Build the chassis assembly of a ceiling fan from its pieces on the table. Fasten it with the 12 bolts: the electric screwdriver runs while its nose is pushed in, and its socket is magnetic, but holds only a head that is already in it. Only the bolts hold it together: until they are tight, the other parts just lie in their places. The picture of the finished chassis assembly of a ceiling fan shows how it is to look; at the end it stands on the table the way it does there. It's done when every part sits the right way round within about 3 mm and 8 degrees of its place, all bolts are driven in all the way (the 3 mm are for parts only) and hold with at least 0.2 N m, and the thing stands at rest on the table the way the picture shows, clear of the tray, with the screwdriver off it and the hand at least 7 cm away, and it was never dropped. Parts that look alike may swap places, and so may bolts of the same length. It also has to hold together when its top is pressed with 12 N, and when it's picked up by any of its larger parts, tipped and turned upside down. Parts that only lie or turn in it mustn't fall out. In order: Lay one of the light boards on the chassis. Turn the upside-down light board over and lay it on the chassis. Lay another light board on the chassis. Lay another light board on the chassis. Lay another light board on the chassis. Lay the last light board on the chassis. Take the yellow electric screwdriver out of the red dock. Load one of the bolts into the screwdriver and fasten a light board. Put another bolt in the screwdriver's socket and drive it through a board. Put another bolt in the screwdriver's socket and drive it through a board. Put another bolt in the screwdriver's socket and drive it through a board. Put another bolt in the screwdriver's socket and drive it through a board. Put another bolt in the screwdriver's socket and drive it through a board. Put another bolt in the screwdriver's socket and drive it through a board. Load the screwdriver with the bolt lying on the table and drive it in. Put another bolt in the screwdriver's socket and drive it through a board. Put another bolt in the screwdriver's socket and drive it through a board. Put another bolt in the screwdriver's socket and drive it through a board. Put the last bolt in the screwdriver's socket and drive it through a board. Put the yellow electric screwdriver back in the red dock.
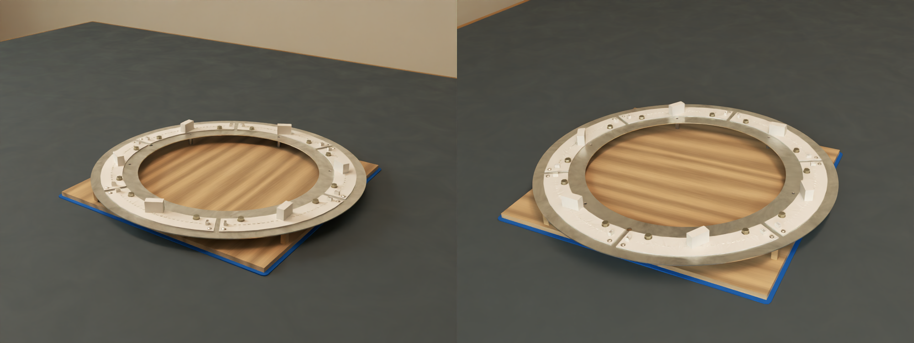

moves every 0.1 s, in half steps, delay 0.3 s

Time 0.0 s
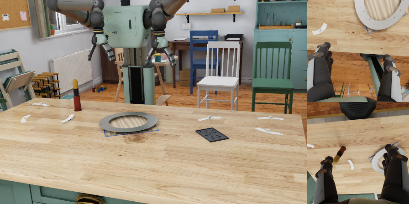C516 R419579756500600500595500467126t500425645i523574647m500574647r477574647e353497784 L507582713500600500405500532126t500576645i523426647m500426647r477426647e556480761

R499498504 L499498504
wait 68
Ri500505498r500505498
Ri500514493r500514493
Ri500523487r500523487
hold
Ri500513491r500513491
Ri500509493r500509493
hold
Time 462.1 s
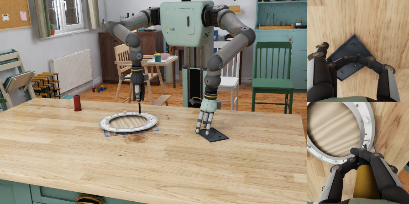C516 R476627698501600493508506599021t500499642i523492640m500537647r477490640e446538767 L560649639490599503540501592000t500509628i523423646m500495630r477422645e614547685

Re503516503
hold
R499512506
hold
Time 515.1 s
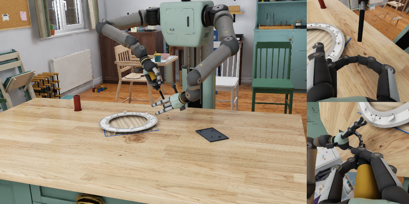C516 R503609707543569441460573556021t500497643i523493641m500536648r477491641e420537801 L515637690449548571581500558000t500509628i523413641m500495630r477422645e595559687

hold
hold
hold
hold
hold
hold
hold
hold
hold
hold
hold
Rt500521486
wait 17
Rm500474493
hold
hold
hold
hold
hold
hold
hold
hold
L498498508501500502500
L492498516506502508500
L486494523510502509500
L486488521
L490484516501500502500
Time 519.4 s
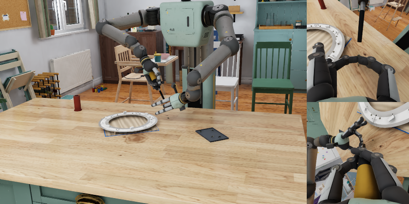C516 R504609707543569441460573556021t500497643i523493641m500536648r477491641e420537801 L514637692448544573582501557000t500509628i523413641m500495630r477422645e594559688

R501496504 L495484511m500507495
L497488512
L498492508
L498490508
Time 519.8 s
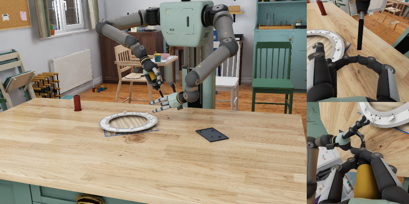C516 R503609708543569441460573556021t500497643i523493641m500536648r477491641e420537801 L511634695448542574582501557000t500509628i523413641m500495630r477422645e595560688

L499490506
L499494506
L498496508
Le492494498
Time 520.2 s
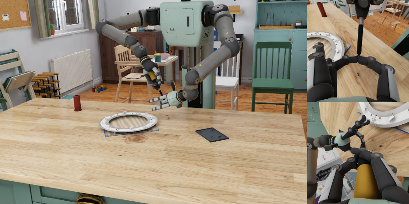C516 R503609708543569441460573556021t500497643i523493641m500536648r477491641e420537801 L511633696448542574582501557000t500509628i523413641m500495630r477422645e597561688

L499498506
R500498500502504499500 L499498506497500497500
R498498500509516490500t500520487 L499498506486500490500
R497498497513524483500 L501494502477500484500
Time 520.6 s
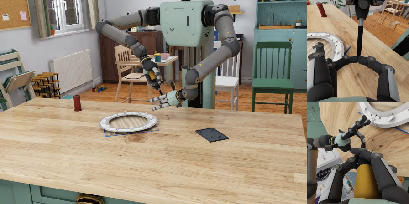C516 R503609708543569441460573556021t500497643i523493641m500536648r477491641e420537801 L511633696448542574582501557000t500509628i523413641m500495630r477422645e597560688

R499498498513528481500m500473493 L501494502474500481500
R496498499513530481500 L501492502473500483500
R496498499514532477500 L500492502479500486500
R496500499517536475500e502510500 L501494502486500490500
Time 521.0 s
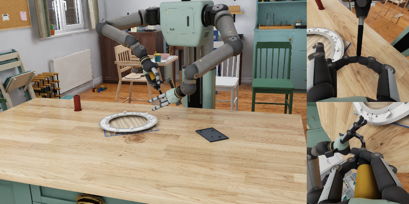C516 R503609707541569441477571567021t500497643i523493641m500536648r477491641e420539801 L511633696453557567582501557000t500509628i523413641m500495630r477422645e601558687

R494502499517538473500
R496500501517538473500
R496502501519540472500
R494502500520542470500 L501496502498500500500
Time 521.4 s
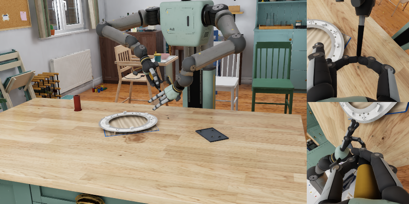C516 R501609706538569439509563577021t500497643i523493641m500536648r477491641e421541802 L511632696458568560582501557000t500509628i523413641m500495630r477422645e603555686

R493502502520542470500
R495502503519542472500e503506495 L500498502
R495500503519542472500
R497500503516534477500
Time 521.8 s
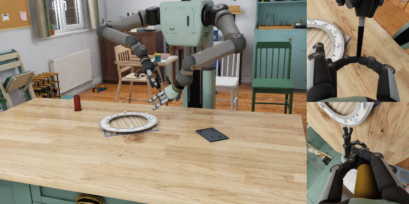C516 R500610706534571438549543576021t500497643i523493641m500536648r477491641e421544803 L511632696458568560582501557000t500509628i523413641m500495630r477422645e604555686

R499498504509518488500
hold
hold
hold
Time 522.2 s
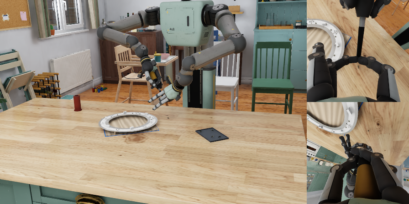C516 R499611707531572438568528568021t500497643i523493641m500536648r477491641e421545802 L511632696458568560582501557000t500509628i523413641m500495630r477422645e603555686

hold
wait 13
L501500504t500497499m500506497
Lt500499500m500502499
Lt500501500m500499500
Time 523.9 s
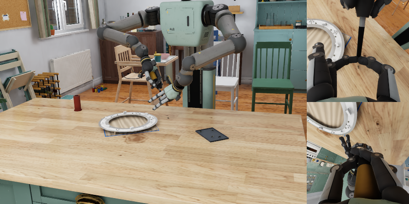C516 R499611707531572438568529568021t500497643i523493641m500536648r477491641e422545802 L511632696458568560582501557000t500509628i523413641m500495630r477422645e603555686

L501498502
Lt500502500m500499500
Rt500519488 Lt500502500m500498500
Lt500504500m500496500
Lt500506500i500495497m500492500r500492496
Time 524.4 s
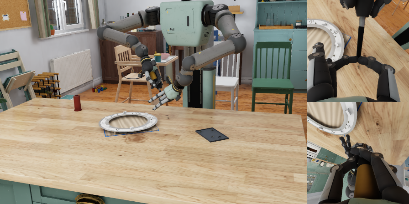C516 R499611707531572438568529568021t500497643i523493641m500536648r477491641e421545802 L511632696458568560582501557000t500510629i523413641m500494630r477422645e604555686

Lt500504500i500492494r500486492
Lt500503500m500496500r500486492
Li500492494r500487491
Li500491493r500489493
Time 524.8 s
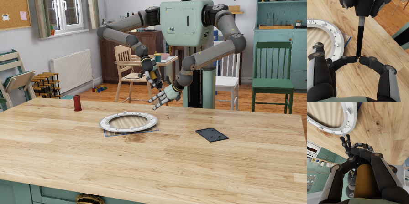C516 R499611707531572438568529568021t500497643i523493641m500536648r477491641e421545802 L511632696458568560582501557007t500514629i523411640m500489630r477419644e604555686

Li500493494r500491494
R499494506 Li500496496r500493495
R496490509 Li500498498
R493484513
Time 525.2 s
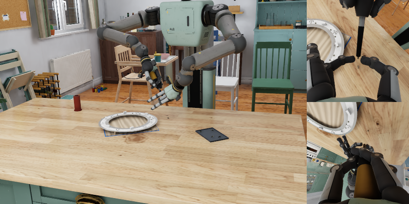C516 R499611707531572438568529568021t500497643i523493641m500536648r477491641e421545802 L511632696458568560582501557011t500515628i523400631m500486630r477401632e604555686

R492482516 Li500497498
R492482515 Li500496496
R495488511 Li500497497
R499492506
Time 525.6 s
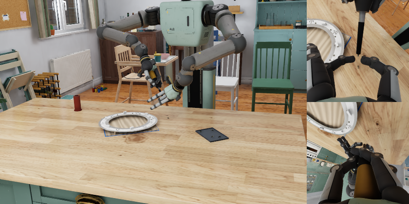C516 R498609708531572438568529568021t500497643i523493641m500536648r477491641e420544805 L511632696458568560582501557011t500515628i523401632m500486630r477399630e604555686

hold
hold
Ri500498499
hold
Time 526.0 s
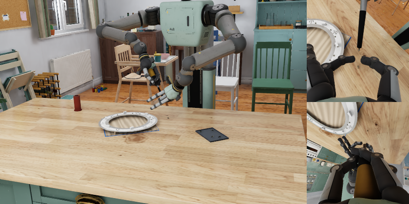C516 R497607710531572438568529568021t500497643i523493641m500536648r477491641e420543806 L511632696458568560582501557011t500515628i523398629m500486630r477399630e604555686

hold
hold
hold
hold
hold
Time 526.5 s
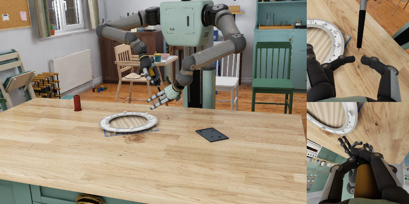C516 R497607710531572438568529568021t500497643i523493641m500536648r477491641e420543806 L511632696458568560582501557011t500515628i523398629m500486630r477399630e604555686

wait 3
Ri500499500
hold
Rr500499499
Ri500498499
hold
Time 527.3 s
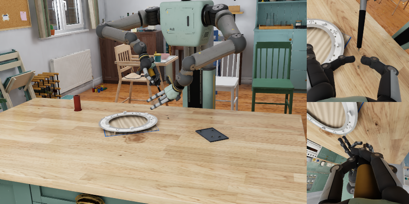C516 R497607710531572438568529568021t500497643i523493641m500536648r477491641e420543806 L511632696458568560582501557011t500515628i523398629m500486630r477399630e604555686

Rr500501500
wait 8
Rr500500501
hold
hold
hold
hold
hold
hold
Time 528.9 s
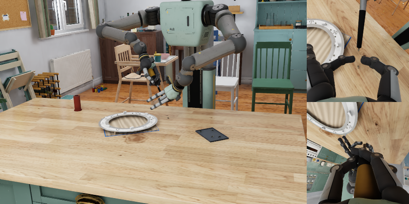C516 R497607710531572438568529568021t500497643i523493641m500536648r477491641e420543806 L511632696458568560582501557011t500515628i523398629m500486630r477399630e604555686

Rr500500499
hold
Rt500518489
hold
Rr500501501
hold
hold
Ri500498498
Rr500499500
Ri500498499
Ri500499500
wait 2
Ri500498499
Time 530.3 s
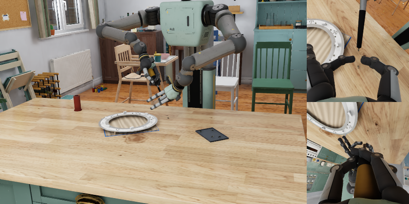C516 R497607710531572438568529568021t500497643i523493641m500536648r477491641e420543806 L511632696458568560582501557011t500515628i523398629m500486630r477399630e604555686

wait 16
Rr500499499
hold
hold
Rr500501500
hold
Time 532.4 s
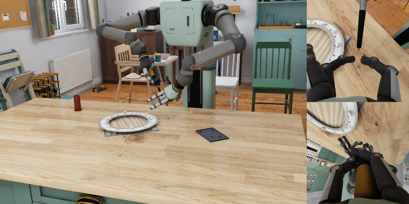C516 R497607710531572438568529568021t500497643i523493641m500536648r477491641e420543806 L511632696458568560582501557011t500515628i523398629m500486630r477399630e604555686

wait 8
R499496506 L502500500
R495492513498496501500 L505508495
R488488522494490507500 L509516490497504503500
R478488538490478514500 L514520485488512507500
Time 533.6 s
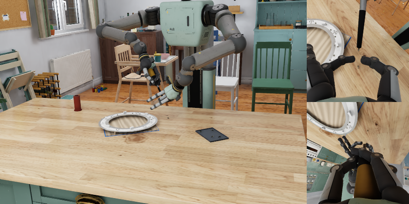C516 R497607710531572438568529568021t500497643i523493641m500536648r477491641e419543806 L511632696458568560582501557011t500515628i523398629m500486630r477399630e604555686

R470488554484466521500 L515516483476526514500
R462490569479456528500m500473492 L514508485463542524500
R458494576475452533500 L511502490453556529500
R455496579471448534500 L510492494445570531500
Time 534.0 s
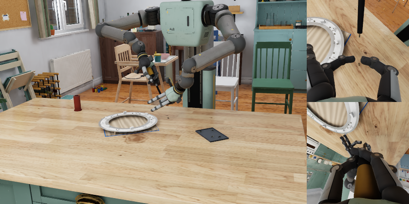C516 R493605716533571438557537573021t500497643i523493641m500536648r477491641e416541816 L513636693459570558586508551011t500515628i523398629m500486630r477399630e603555686

R458498578470446536500 L509486498443578531500e493454486
R455498579468446537500 L507484498445582529500
R458498576468450535500 L507484498448586526500
R464500567472456530500 L509486498451588521500
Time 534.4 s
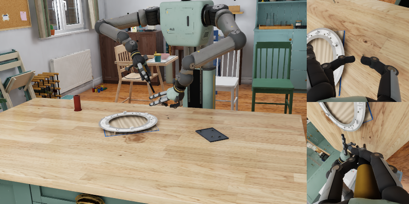C516 R483604734540567438510564576021t500497643i523493641m500536647r477491641e414537840 L516636690468583546591540491011t500515628i523397629m500486630r477399630e603547684

R470498554475462525500 L507484498452590517500
R478498538483474518500 L507486498455592513500e469456490
R488498524489486512500e506492524 L507486498458594510500
R496496509495494505500 L507486498464596505500
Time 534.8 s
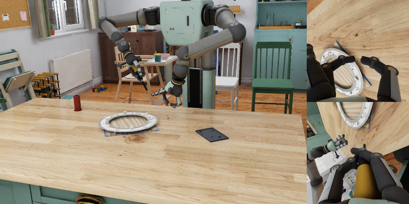C516 R476604747545564438475576560021t500497643i523493641m500536647r477491641e417533860 L517634689477592533561540432011t500515628i523397629m500486630r477399630e600538682

L507484498465598501500
L507486498468600498500
L506490500472598495500e452460502
R501498502 L503494503479598495500
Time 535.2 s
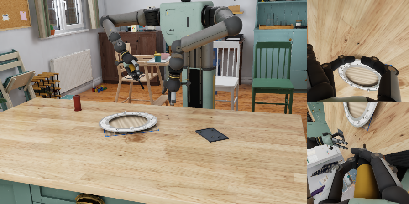C516 R473604751547562438464578551021t500497643i523493641m500536647r477491641e418532864 L518631688490598514487513402011t500515628i523397629m500486630r477399630e593529680

L501500504484600498500
L500506506490602499500
L499512506491604502500e479482503
Rr500501501e500498494 L498514510493604502500
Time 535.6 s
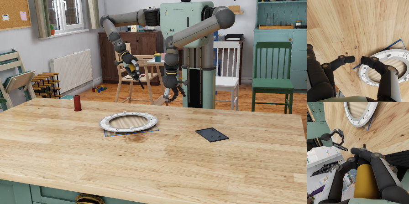C516 R473604751547563438464578551021t500497643i523493641m500536647r477491641e418532864 L519629688498600502430500429011t500515628i523397629m500486630r477399630e585522681

L496516509493604502500
L498518510493602502500
R502494500500500502500r500499500 L496514509493602502500e496504501
L498516510491604502500e498516500
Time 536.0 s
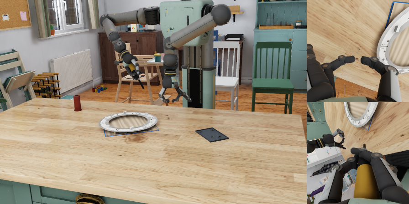C516 R473604751547563438464578552021t500497643i523493641m500536647r477492641e418532864 L518633689497600498400497509011t500515628i523397629m500486630r477399630e581519682

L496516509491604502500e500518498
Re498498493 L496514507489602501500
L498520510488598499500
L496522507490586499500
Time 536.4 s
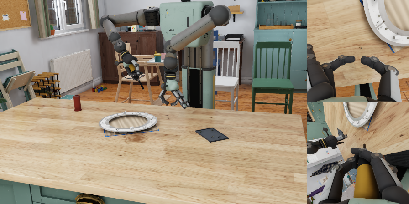C516 R473604751547563438464578551021t500497643i523493641m500536647r477491641e418531864 L516636691493600496435499576011t500515628i523397629m500486630r477399630e581521682

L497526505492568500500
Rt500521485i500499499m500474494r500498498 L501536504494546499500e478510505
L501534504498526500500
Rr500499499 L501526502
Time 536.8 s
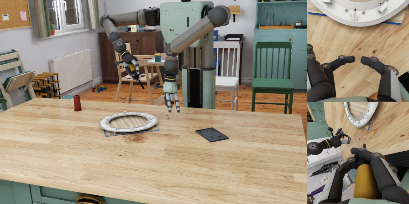C516 R473604751547562437464578551021t500497643i523493641m500536647r477491641e418532865 L515642692490599494494506600011t500515628i523397629m500486630r477399630e578522682

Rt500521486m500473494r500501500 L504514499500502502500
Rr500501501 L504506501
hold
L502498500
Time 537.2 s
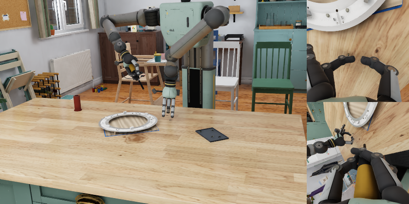C516 R473604751547563438464578551021t500498643i523493641m500537647r477490640e418532864 L515648693490599494506507600011t500515628i523397629m500486630r477399630e575524683

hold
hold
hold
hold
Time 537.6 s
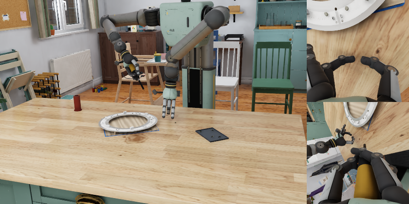C516 R473604751547563438464578551021t500498643i523493641m500537647r477491641e418532864 L515648692489599494506507600011t500515628i523397629m500486630r477399630e575524683

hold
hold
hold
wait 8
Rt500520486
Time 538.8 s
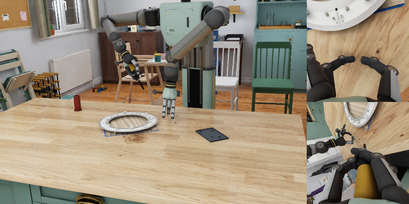C516 R473604751547563438464578551021t500498643i523493641m500537647r477491641e418532864 L515648692489599494506507600011t500515628i523397629m500486630r477399630e575524683

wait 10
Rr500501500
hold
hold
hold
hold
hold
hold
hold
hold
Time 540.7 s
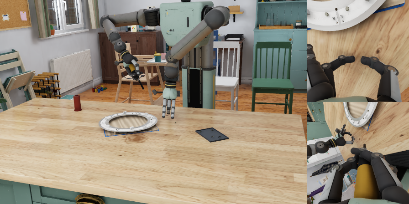C516 R473604751547563438464578551021t500498643i523493641m500537647r477492641e418532864 L515648692489599494506507600011t500515628i523397629m500486630r477399630e575524683

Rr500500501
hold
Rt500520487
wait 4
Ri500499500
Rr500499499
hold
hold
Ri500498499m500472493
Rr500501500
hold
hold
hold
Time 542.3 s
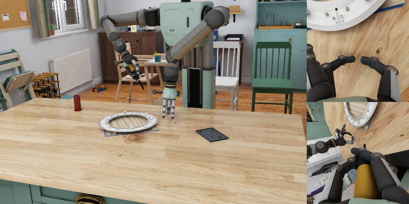C516 R473604751547563438464578551021t500498643i523493641m500537647r477492641e418532864 L515648692489599494506507600011t500515628i523397629m500486630r477399630e575524683

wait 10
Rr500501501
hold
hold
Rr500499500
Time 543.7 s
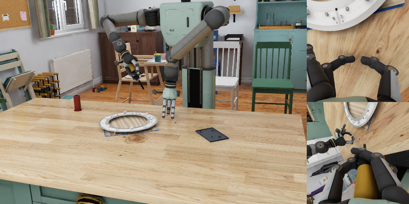C516 R473604751547563438464578551021t500498643i523493641m500537647r477492641e418532864 L515648692489599494506507600011t500515628i523397629m500486630r477399630e575524683

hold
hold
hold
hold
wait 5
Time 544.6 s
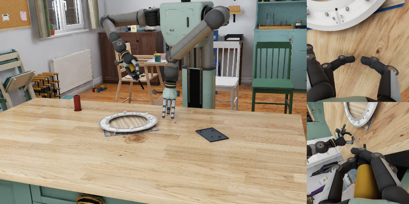C516 R473604751547563438464578551021t500498643i523493641m500537647r477492641e418532864 L515648692489599494506507600011t500515628i523397629m500486630r477399630e575524683

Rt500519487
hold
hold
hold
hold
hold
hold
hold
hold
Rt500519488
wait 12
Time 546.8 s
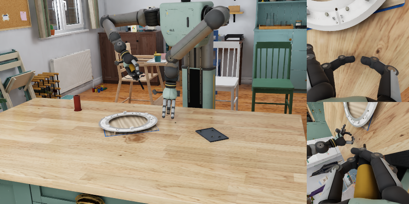C516 R473604751547563438464578551021t500498643i523493641m500536647r477492641e418532864 L515648692489599494506507600011t500515628i523397629m500486630r477399630e575524683

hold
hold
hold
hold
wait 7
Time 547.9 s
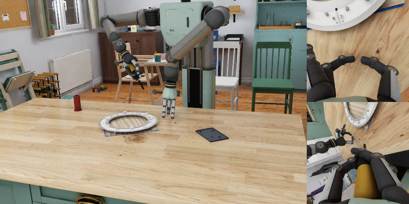C516 R473604751547563438464578551021t500498643i523493641m500536647r477492641e418532864 L515648692489599494506507600011t500515628i523397629m500486630r477399630e575524683

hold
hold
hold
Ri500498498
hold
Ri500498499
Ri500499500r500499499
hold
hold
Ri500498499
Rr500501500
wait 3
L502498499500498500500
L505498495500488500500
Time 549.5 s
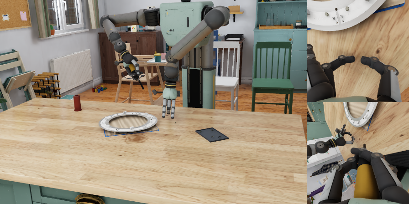C516 R473604751547563438464578551021t500498643i523493641m500536647r477492641e418532864 L515648692489599494506507600011t500515628i523397629m500486630r477399630e575524683

L509498488500472498500
L517498475500452498500
Rr500500501 L521498464500434498500
L526498455500416500500e528532495
L529498452500410500500
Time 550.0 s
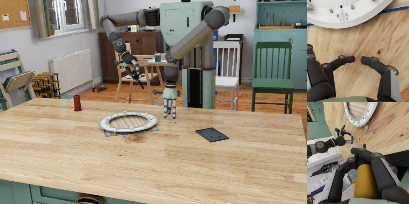C516 R473604751547563438464578551021t500498643i523493641m500536647r477492641e418532864 L516648690491599493491507599011t500515628i523397629m500486630r477399630e577526683

L530498456500416500500
Rr500500499 L521496464498432500500
L514498477496452499500
L510500486498472501500
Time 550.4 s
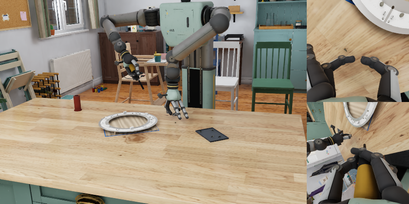C516 R473604751547563438464578551021t500498643i523493641m500536647r477492642e418532864 L522648680497599489435506576011t500515628i523397629m500486630r477399630e583531682

L506498493498488501500
Rr500501501
L501498502500500500500
hold
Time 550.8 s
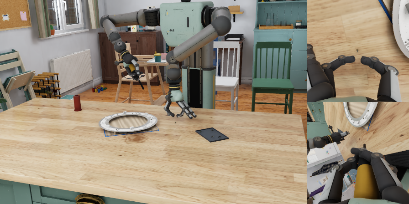C516 R473604751547563438464578551021t500498643i523493641m500537647r477491641e418532864 L524648676501599488415507551011t500515628i523397629m500486630r477399630e584532681

hold
Rr500499500
hold
hold
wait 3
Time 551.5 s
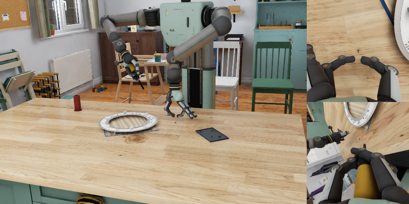C516 R473604751547563438464578551021t500498643i523493641m500536647r477492641e418532864 L525648676501599488414507551011t500515628i523397629m500486630r477399630e584532682

hold
hold
hold
Ri500499500
hold
hold
Rt500518489i500498499
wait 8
